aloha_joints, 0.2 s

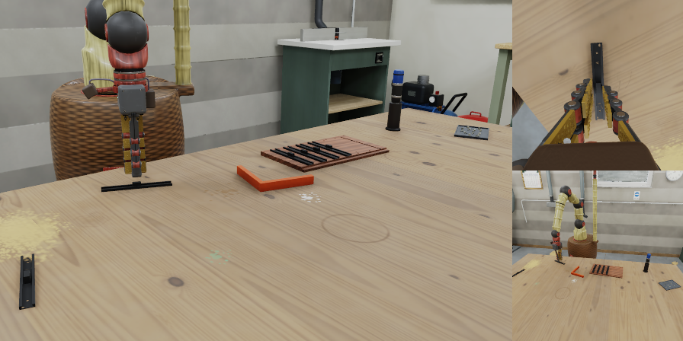R joints -10 1 44 111 0 24 -88, 425 67 48, 0 0 -100, 99 12 0, 16. Torso joints 165. Base. Camera 1487 134 389, -93 17 -32, 18 98 2
[-0.168, 0.018, 0.776, 1.931, 0.000, 0.416, -1.534, 0.12, 0.165, 0.000, 0.000, 0.000]

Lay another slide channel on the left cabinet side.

[-0.166, 0.045, 0.793, 1.916, 0.001, 0.383, -1.537, 0.12, 0.165, 0.000, 0.000, 0.000]
